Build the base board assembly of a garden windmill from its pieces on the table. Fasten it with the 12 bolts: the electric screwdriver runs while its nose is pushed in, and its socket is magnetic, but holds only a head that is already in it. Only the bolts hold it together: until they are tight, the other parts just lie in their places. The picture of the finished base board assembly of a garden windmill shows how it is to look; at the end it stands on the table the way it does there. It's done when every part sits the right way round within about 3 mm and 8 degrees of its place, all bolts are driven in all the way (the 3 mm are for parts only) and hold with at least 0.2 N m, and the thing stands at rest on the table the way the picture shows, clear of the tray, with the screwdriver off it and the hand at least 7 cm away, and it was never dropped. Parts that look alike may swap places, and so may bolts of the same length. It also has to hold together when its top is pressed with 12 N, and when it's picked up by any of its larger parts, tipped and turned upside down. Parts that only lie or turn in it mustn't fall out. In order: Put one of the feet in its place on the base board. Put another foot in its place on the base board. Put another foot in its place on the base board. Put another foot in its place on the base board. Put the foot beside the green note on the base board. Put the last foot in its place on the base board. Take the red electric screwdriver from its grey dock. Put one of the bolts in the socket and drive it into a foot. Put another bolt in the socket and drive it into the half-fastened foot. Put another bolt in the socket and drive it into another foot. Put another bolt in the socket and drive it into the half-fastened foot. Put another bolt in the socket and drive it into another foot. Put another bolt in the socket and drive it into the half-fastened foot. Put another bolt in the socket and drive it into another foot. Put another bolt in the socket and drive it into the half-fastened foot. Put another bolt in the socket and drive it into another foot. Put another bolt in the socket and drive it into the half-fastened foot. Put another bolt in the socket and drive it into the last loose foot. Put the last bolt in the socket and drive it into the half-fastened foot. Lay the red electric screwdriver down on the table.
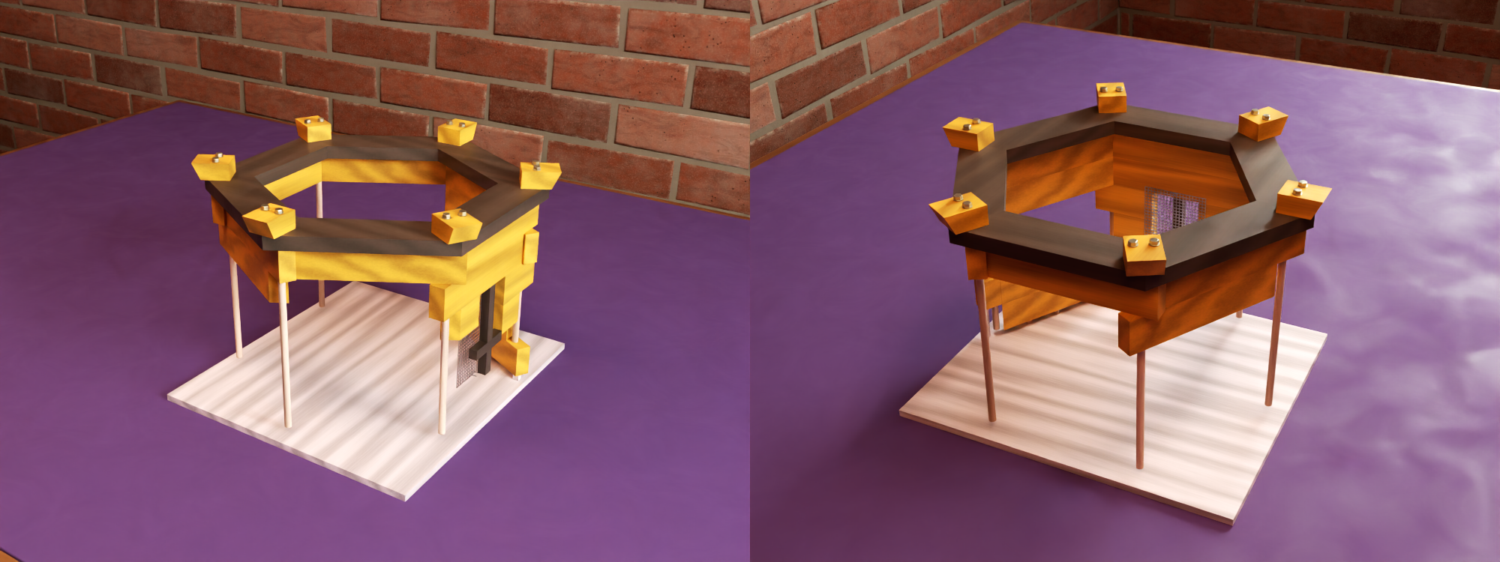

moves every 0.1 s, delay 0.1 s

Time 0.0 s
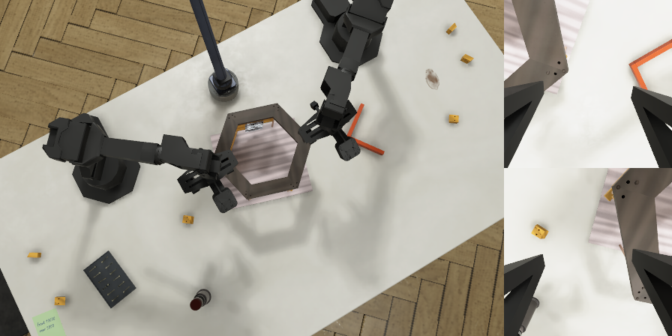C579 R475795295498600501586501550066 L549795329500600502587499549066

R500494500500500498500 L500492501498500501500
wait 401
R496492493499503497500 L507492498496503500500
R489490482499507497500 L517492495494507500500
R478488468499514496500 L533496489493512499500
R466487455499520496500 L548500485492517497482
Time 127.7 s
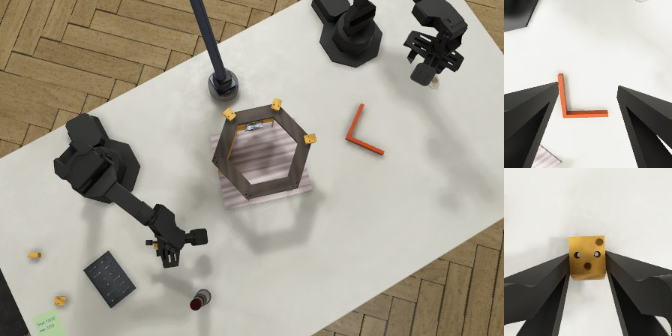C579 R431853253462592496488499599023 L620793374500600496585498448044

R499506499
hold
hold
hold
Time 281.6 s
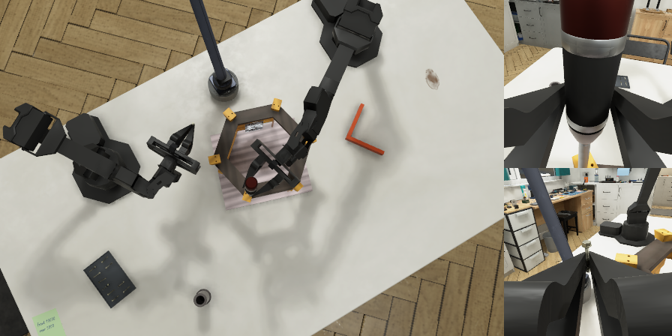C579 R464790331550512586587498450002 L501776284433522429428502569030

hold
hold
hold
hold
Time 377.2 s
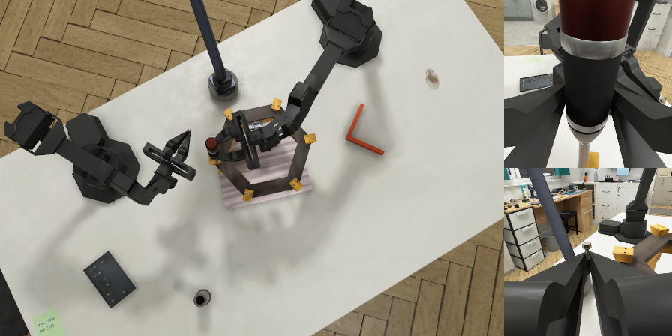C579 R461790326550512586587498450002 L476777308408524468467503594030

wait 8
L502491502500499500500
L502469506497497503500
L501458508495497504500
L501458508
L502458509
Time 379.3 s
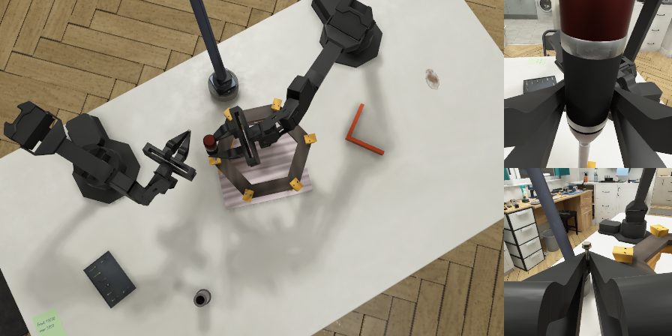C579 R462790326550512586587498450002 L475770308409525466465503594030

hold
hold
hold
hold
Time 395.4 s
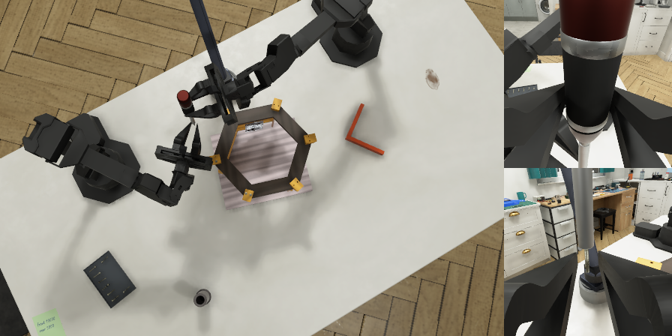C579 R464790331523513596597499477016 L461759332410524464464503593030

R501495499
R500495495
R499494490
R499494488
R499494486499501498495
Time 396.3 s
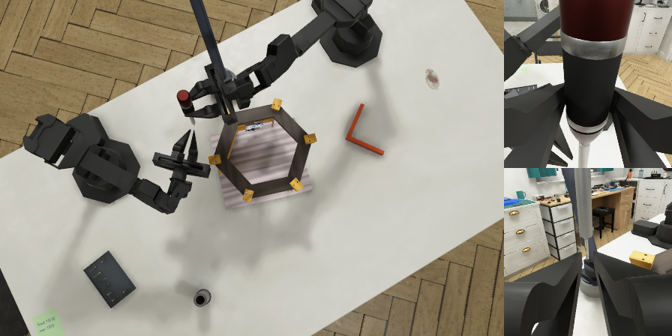C579 R463790325524514596597499476009 L461759332410523464464503593030

R499533440482514506500
R496539436480516508500
R493539435479516509500
R489537435479516510500
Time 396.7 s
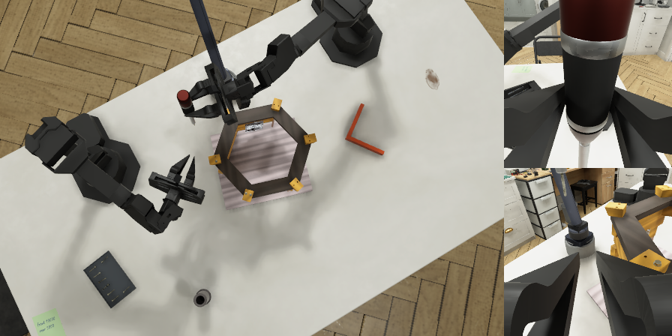C579 R462800308535532588593501463013 L461759332410523464464503593030

R484535436479515510500
R479534436479514510500
R474533436479513511500
R470533437480512511500
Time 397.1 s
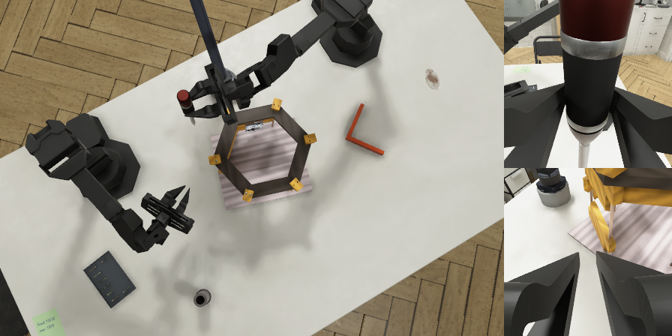C579 R457813288543555572585503447013 L461759332410523464464503593030

R467532438480512511500
R465530439481512512500
R461527440481511512500
R457524441482510513500
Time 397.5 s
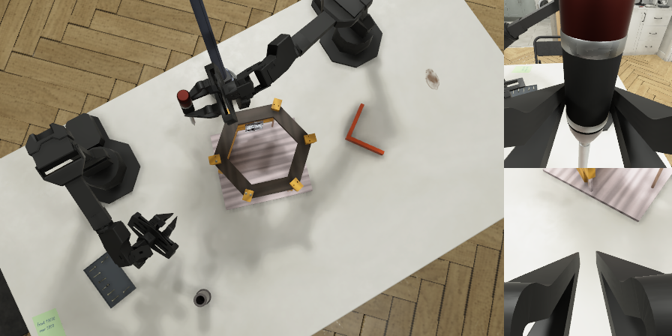C579 R446825269543573553576502436013 L461759332410523464464503593030

R452523443482510513500
R448521445483509513500 L508468506
R444519449483508513500 L505466501497500504500
R441517451483507514500 L504466493498500503500
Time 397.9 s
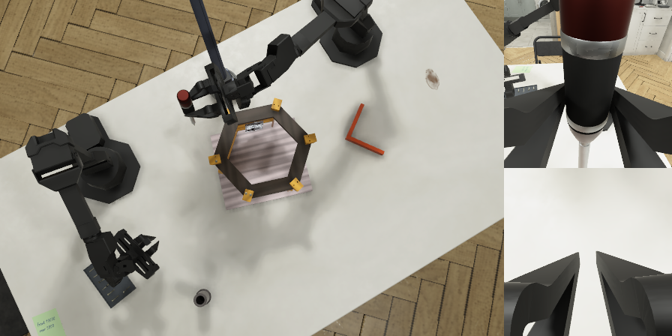C579 R431833253535587534568501427013 L461759332410523464464503593030

R439516453484507515500 L508472478499501502500
R437516455485507515500 L513488463499503501500
R436514459486506515500 L522501453498503501500
R436512464487505514500 L529506453498503502500
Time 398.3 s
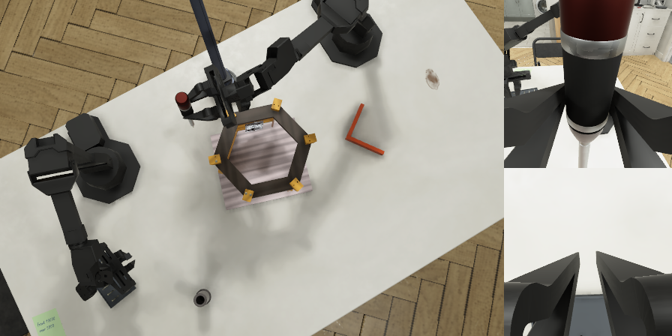C579 R412840239522596518562500422013 L461755327409524467466502594030

R440512471488504513500 L531501466497502503500
R447513478490503512500 L528493483497501505500
R458513485493502509500 L520489496497501505500
R470514491496501507500 L514490503
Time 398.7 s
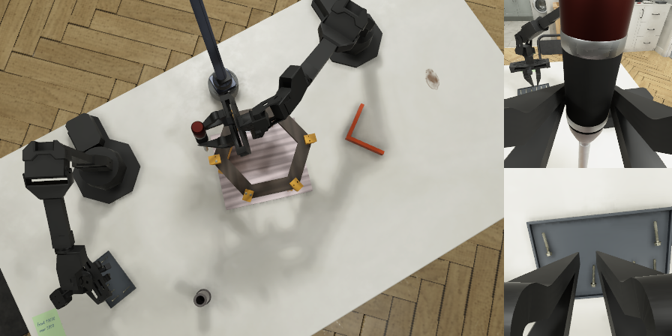C579 R392845230508600505558499418013 L470761313408524468468504595030

R480512495497500504500 L511480506
R487510497498500503500 L511473507
R492507498 L511470507
R494506499 L510470507
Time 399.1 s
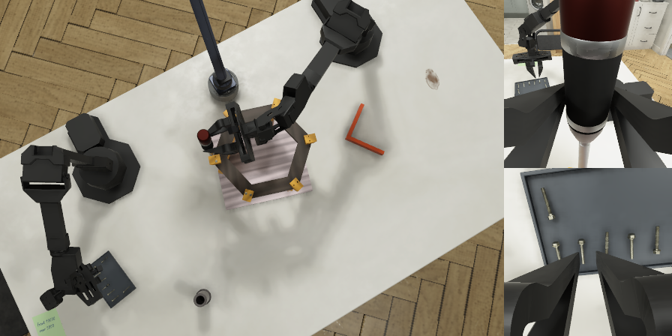C579 R384849228502600502557500418013 L472768311408525470470502595030

R496506499 L509469507
R497505500 L509469507
hold
hold
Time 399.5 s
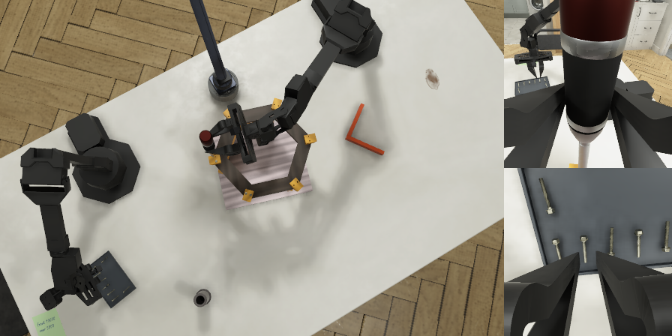C579 R383852228501600502557501418013 L473769311408525470470502595030

hold
hold
L506465508495499504500
hold
hold
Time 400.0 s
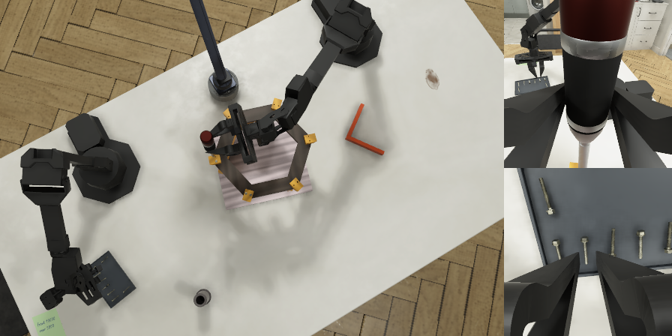C579 R383852228501600502557501418013 L473770311408525470469502595030

hold
hold
hold
hold
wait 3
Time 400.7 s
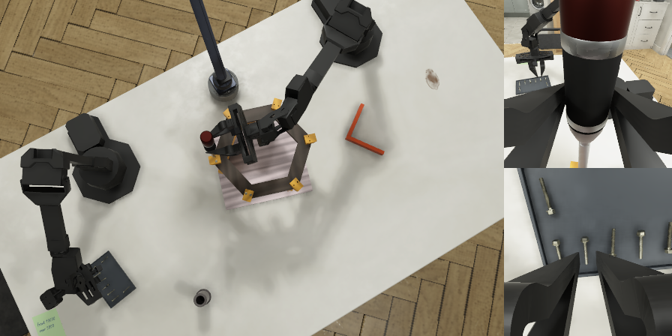C579 R383852228501600502557501418013 L474770311408526470469502595030

hold
hold
hold
hold
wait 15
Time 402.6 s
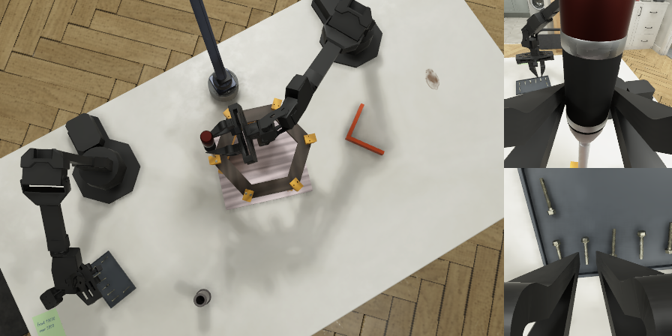C579 R383852228501600502557501418013 L474770311408525470469502595030

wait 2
R498502499 L506466509
R497504499 L507467509
R496507499 L507468510
R496507500 L507468509
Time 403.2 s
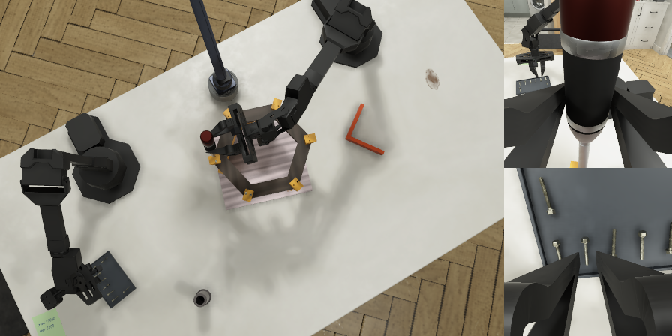C579 R383853228501600502557501418013 L474770311408526470469502595030

R497506500 L508468509
R498506500 L508469508
R499505499
R499505499 L508468507
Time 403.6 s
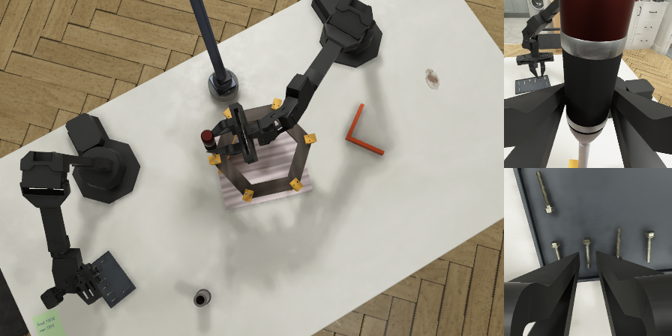C579 R382855228501600502557501418013 L474770312408525470469503595030

R499505499 L508468508
R499505499
L507469508
L506469507
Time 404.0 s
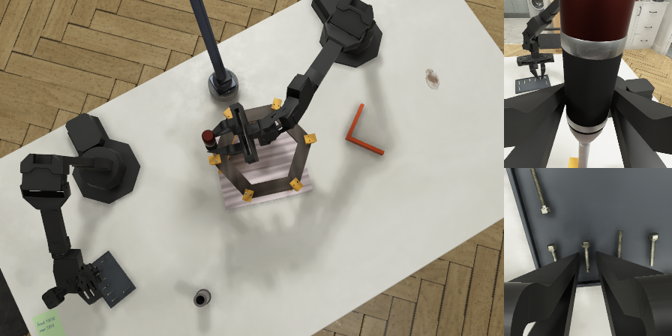C579 R382857228501600502557500418012 L474771312408525470469503595030

L506471507
L506472506
hold
hold
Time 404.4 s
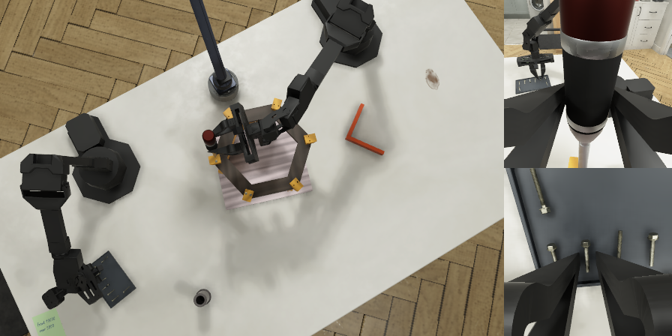C579 R382857228501600501557500418012 L475772312408525470469503595030

hold
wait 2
R498503500499500500497
R498502500 L505472506
R498501501500500500497 L505474506
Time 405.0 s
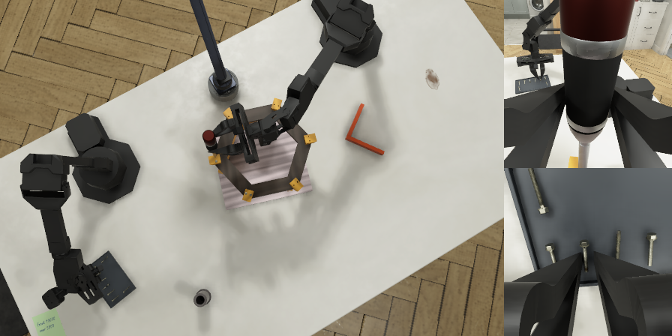C579 R383857228502600501557500418009 L475772312408525470469503595030

L505476506
R499501500500500500497 L506476506
L506474506
L507473506
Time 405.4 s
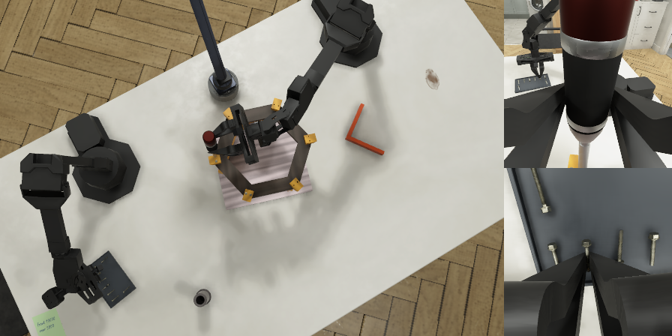C579 R382857228501600501557500418002 L475774312408525470469503595030

hold
R499500499 L507471505
R499492497498500500505
R499482495497500500500
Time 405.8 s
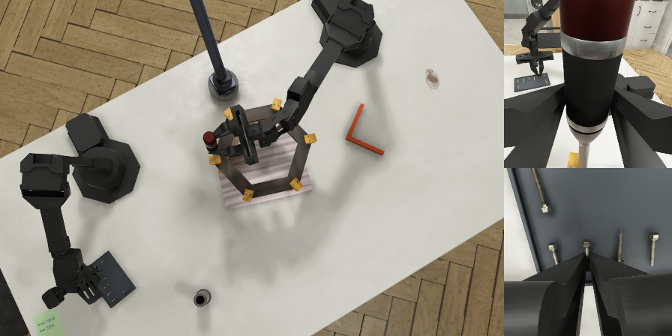C579 R382857228501600501557500418002 L475775312408525470470503595030

R499473494
R500467492496499500500
R500468491
R500474492
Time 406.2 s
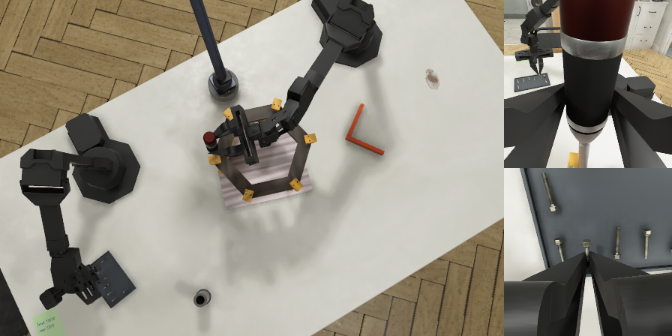C579 R382852228502600502558500418002 L475775312408525470469503595030

R500480493
hold
hold
hold
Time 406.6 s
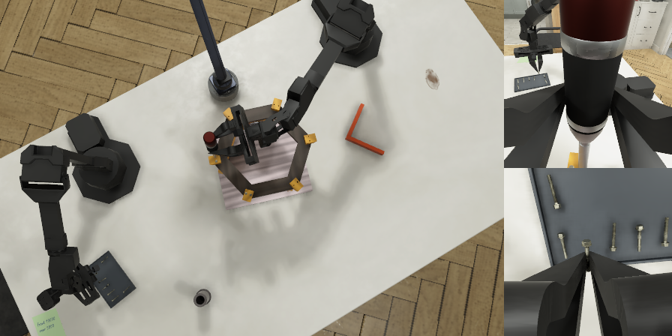C579 R382849228502600502558500418002 L475775312408525470469503595030

hold
hold
hold
hold
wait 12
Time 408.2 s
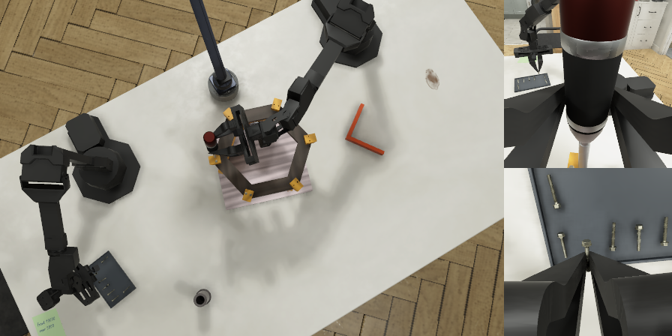C579 R382849228502600501558500418002 L475775312408525470469503595030

hold
hold
hold
hold
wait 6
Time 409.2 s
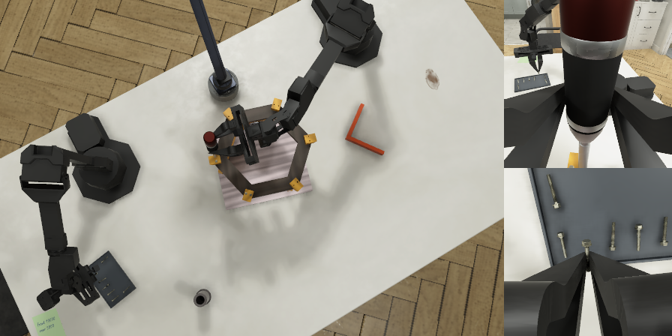C579 R382849228502600501558500418002 L475775312408525470469503595030

hold
hold
hold
hold
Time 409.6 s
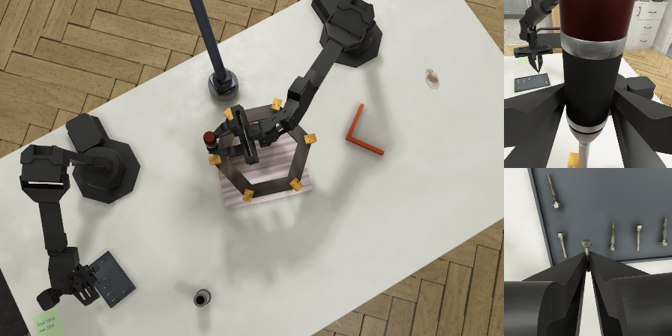C579 R382849228502600501558500418002 L475775312408525470469503595030

hold
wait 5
R501487494 L506470505
R506480496496500499500 L505471505
R514472499497499497500 L504473505
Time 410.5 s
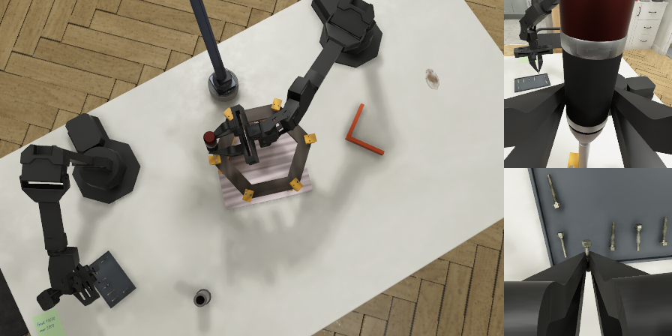C579 R382849228502600502558500418002 L475775312408525470469503595030

R529471506499499493500 L504478504497499504500
R543474514501499489500 L503484503498499503500
R553478519503498487500 L503489502499499502500
R557481524504498486500 L502494502
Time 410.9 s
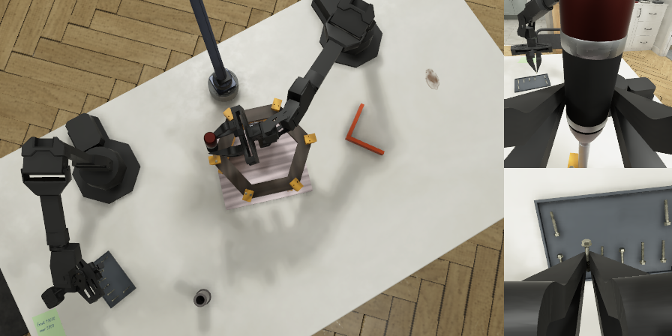C579 R391843231509600503558497419002 L475775311408524469469502595030

R557482529505498485500 L502499502499500500500
R556482531505498485500 L501501502499500499500
R555482533506497485500 L500503502
R554481534506497485500 L500504503499500498500
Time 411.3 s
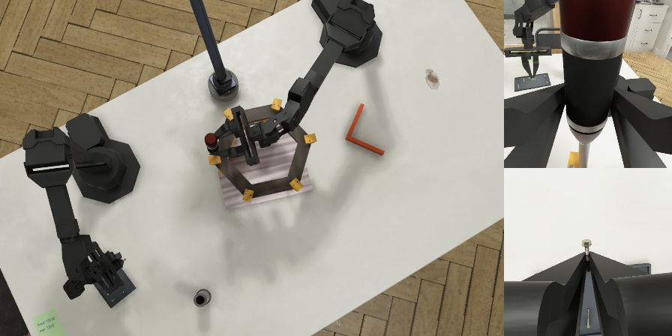C579 R409839240524596511560494420002 L475776311408524469468501595030

R552481535507497485500 L500504503
R550480536507497485500 L500504503499501498500
R547479538508496485500
R546477540509496485500 L501504502
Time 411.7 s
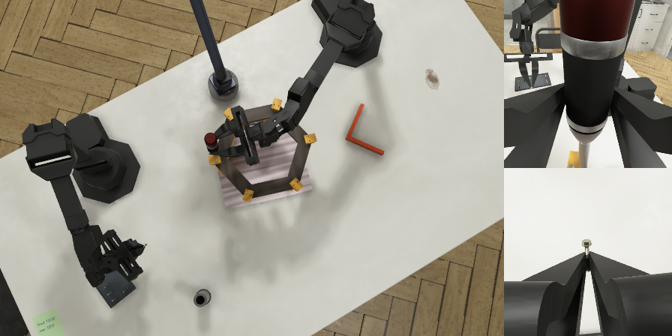C579 R425835251538590520562491422002 L475776311408524469468502595030

R544476541509495485500
R542476543510495485500 L501505502
R541475545510495485500
R539473548511495486500
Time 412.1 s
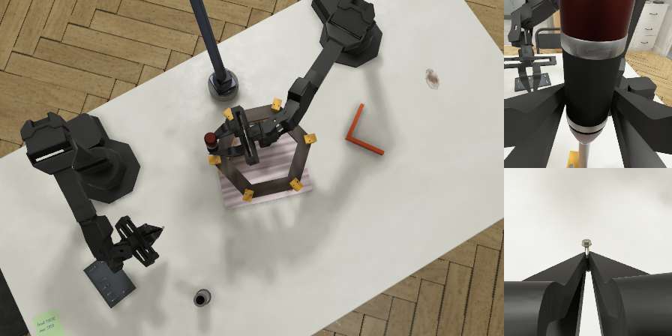C579 R439829264550580533564490424002 L475776311408524469469502595030

R536471550511495486500
R532470552512495486500 L502504501
R528469554513494485500
R526468554513494485500
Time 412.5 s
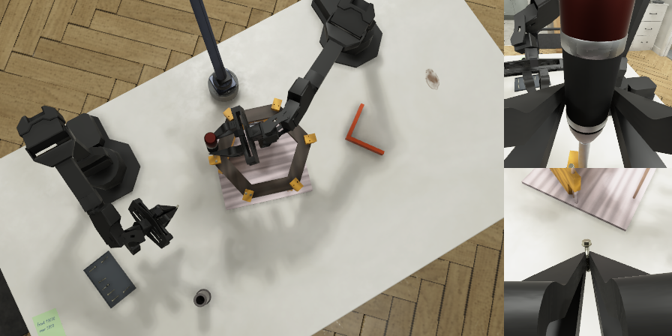C579 R450821279558567545567491427002 L475776311408524469469503595030

R523466554514493486500
R521465553514493486500
R516463552515493487500
R513462552516493487500
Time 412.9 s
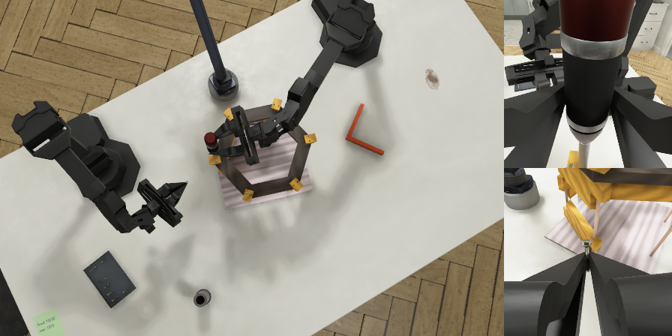C579 R458812296563550559572492431002 L475777311408524469469503595030

R509461553516493487500
R506460555517492487500 L502504500
R504460556517492487500
R503461555516493489500
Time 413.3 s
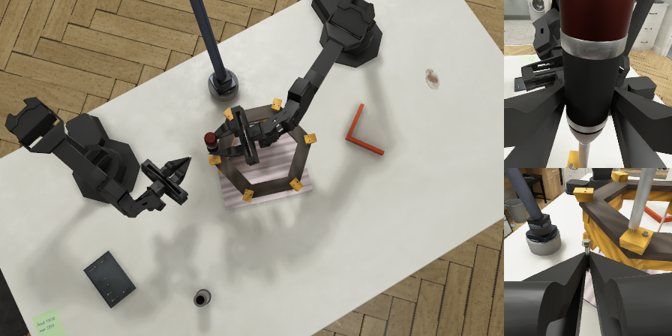C579 R461801312563530572576495435002 L475777311408524469469503595030

R504466550514494491500
R506471541511496493500
R509477529506498494500 L502505500
R509480518
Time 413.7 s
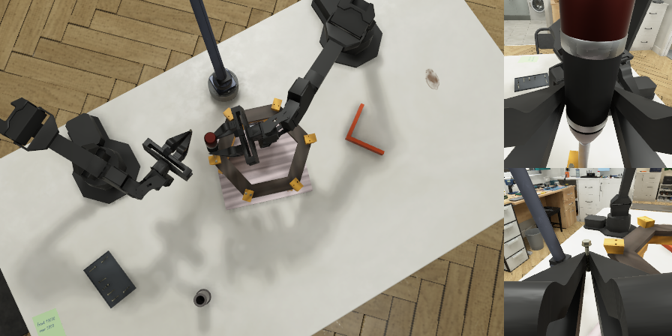C579 R463792328559514579580497441002 L475777311408524469469503595030

R507485510
hold
hold
L501504500
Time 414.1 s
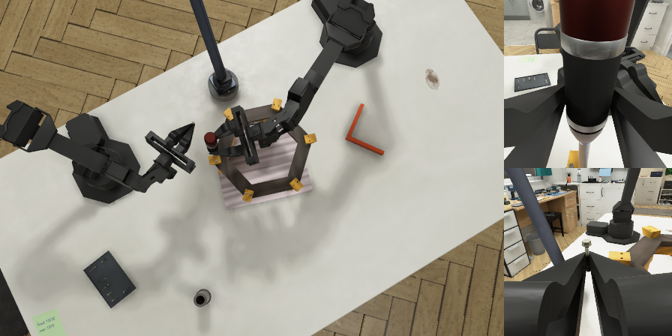C579 R464790331559513580580498441002 L475777312408524469469503595030

hold
hold
hold
L501505499
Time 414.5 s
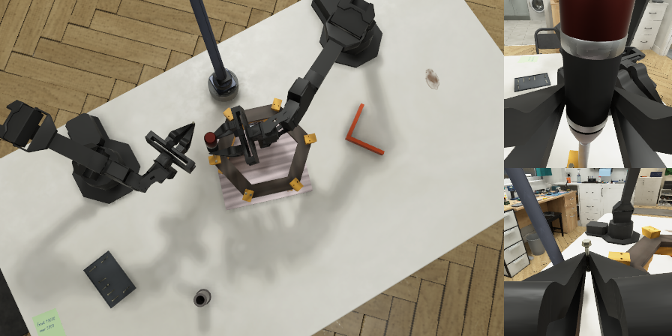C579 R464790331559512580580498441002 L475777312408524469469503595030

hold
L502505499
L502505500
hold
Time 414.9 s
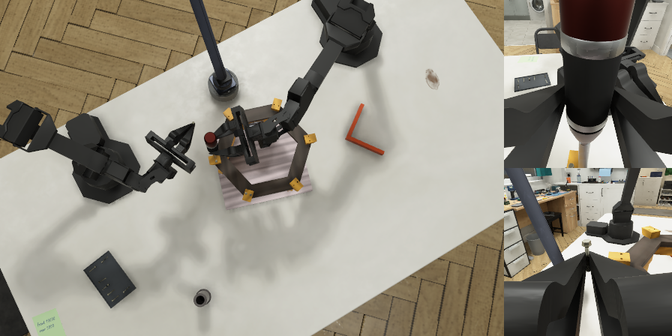C579 R464790331559512580580498441002 L475777312408524469469503595030

hold
hold
L502504499
hold
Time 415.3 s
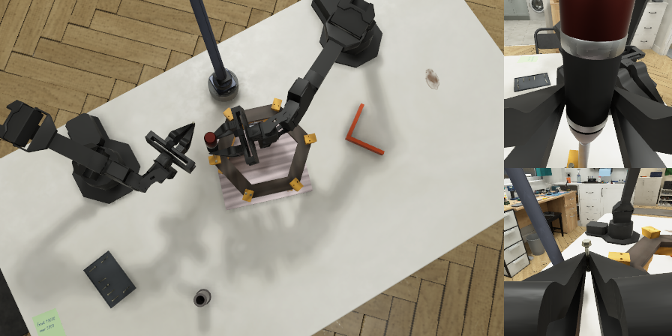C579 R464790331559512580580498441002 L475777312408524469469503595030

hold
hold
hold
hold
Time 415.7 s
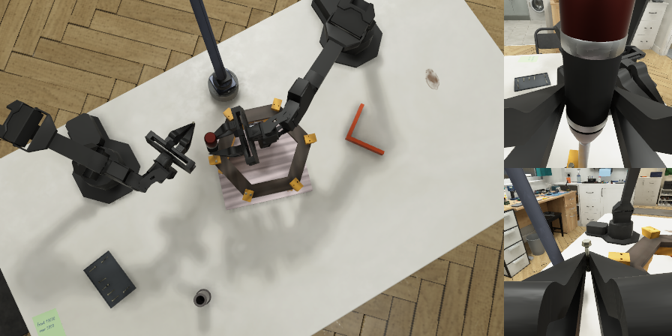C579 R464790331559512580580498441002 L475777312408524469469503595030

hold
hold
L502504500
hold
R501491500500500497500
L502504500
hold
R501491500
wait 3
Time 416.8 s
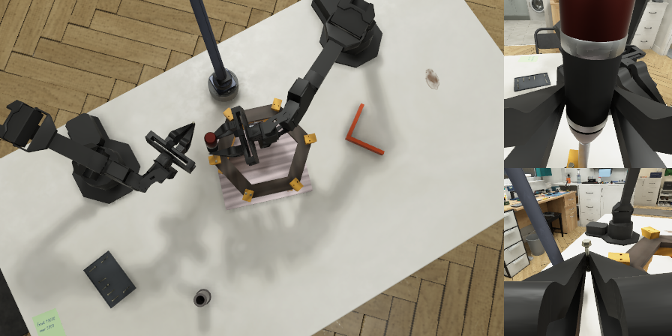C579 R464790331559512580580498441002 L475777312408524469469503595030

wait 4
L502504500
L502492502500499500500
L502469506497497502500
L503457508495496504500
L503457508
L504457508495499505500
